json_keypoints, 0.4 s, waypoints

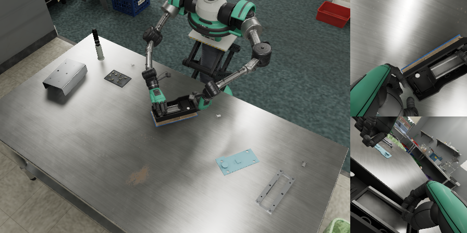R 668 77 69, 22 28 -93, 51 78 36, 1, tips 15 38 124, 24 54 125, 6 54 125, -10 43 56, -22 41 51. L 545 196 134, -44 -77 -46, -27 -38 89, 11, tips 18 -28 106, 18 -65 108, 7 -44 74, -10 -40 66, -21 -39 60. Base. Camera 1525 736 1349, -52 -36 -77, -56 83 -1
{"right": {"points": [641.3, 43.0, 181.3, 662.7, 68.5, 65.6, 673.2, 84.7, 73.0], "thumb": [14.6, 38.4, 124.2], "index": [23.8, 54.5, 125.3], "middle": [6.1, 53.8, 125.5], "ring": [-10.1, 42.8, 55.6], "little": [-21.7, 41.5, 50.6]}, "left": {"points": [597.0, 289.0, 189.5, 540.4, 190.3, 148.3, 548.9, 202.1, 120.5], "thumb": [17.9, -28.2, 106.1], "index": [17.5, -65.5, 107.6], "middle": [6.6, -43.7, 73.9], "ring": [-9.8, -39.9, 66.2], "little": [-20.9, -39.4, 59.5]}, "base": [0.0, 0.0, 0.000]}

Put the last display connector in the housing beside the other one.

{"right": {"points": [639.9, 43.2, 179.5, 661.9, 69.1, 64.0, 672.4, 84.5, 71.2], "thumb": [15.0, 47.4, 121.3], "index": [23.0, 50.6, 124.1], "middle": [5.5, 49.0, 123.5], "ring": [-10.1, 42.6, 55.8], "little": [-21.3, 41.5, 50.6]}, "left": {"points": [597.0, 289.0, 189.5, 540.5, 190.3, 148.2, 548.8, 202.0, 120.5], "thumb": [17.8, -28.1, 106.1], "index": [17.5, -65.4, 107.6], "middle": [6.6, -43.7, 74.1], "ring": [-9.8, -40.0, 65.4], "little": [-21.5, -39.5, 58.9]}}
